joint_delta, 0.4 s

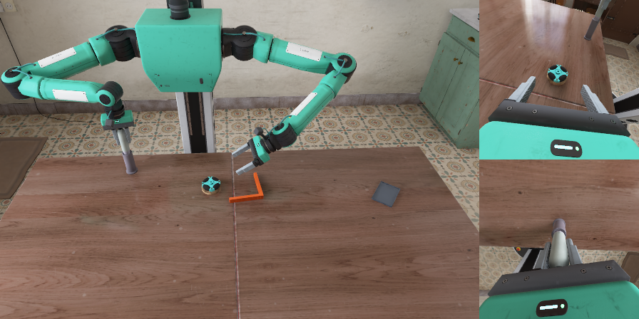R joints 72 60 -83 140 -103 91 -115, 367 -225 160, 1 1 -100, 26 -97 0, 30. L joints 55 76 -85 118 -49 33 -79, 451 225 118, 14 -84 -53, -99 -16 0, 95. Torso joints 633. Base. Camera 1443 240 989, -76 -1 -65, 0 100 0

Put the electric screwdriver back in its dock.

R497498498499495498501490 B500500500
